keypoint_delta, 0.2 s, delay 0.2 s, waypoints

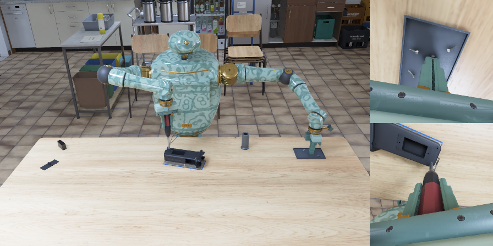R -124 875 1566, -1 100 2, -96 0 -29, 30. L 630 1061 1557, 0 100 0, -5 0 -100, 2. Base. Camera 1078, -2 48 87, 100 4 0

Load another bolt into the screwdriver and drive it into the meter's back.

R500499500472500492528500509 L498491500500499505500499496 B500500499
